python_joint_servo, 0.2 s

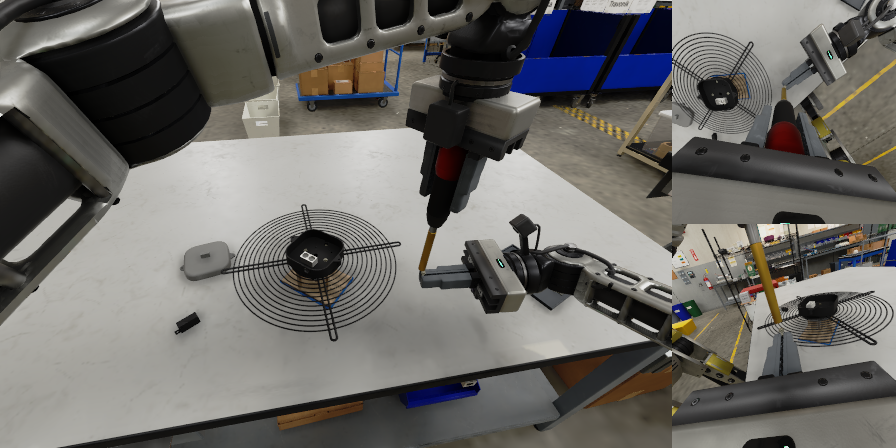R joints 39 56 -59 87 -25 63 -103, 426 -147 875, -1 99 -11, 100 1 0, 2. L joints 106 -13 -84 58 -78 99 23, 425 -132 1040, 1 -1 -100, -77 -63 0, 35. Torso joints 358. Base. Head 0 40. Camera 125 0 1241, 77 0 -64, 0 -100 0
right.servo_j([0.681, 0.980, -1.026, 1.516, -0.441, 1.098, -1.800])
right.gripper.move(0.002)
left.servo_j([1.854, -0.232, -1.464, 1.014, -1.363, 1.736, 0.395])
left.gripper.move(0.035)
torso.move(0.358)
base.move(0.000, 0.000, 0.000)
head.move(0.000, 0.697)

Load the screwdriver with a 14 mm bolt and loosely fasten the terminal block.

right.servo_j([0.684, 0.985, -1.027, 1.555, -0.446, 1.066, -1.781])
right.gripper.move(0.000)
left.servo_j([1.855, -0.232, -1.463, 1.014, -1.363, 1.737, 0.395])
left.gripper.move(0.025)
head.move(-0.002, 0.697)
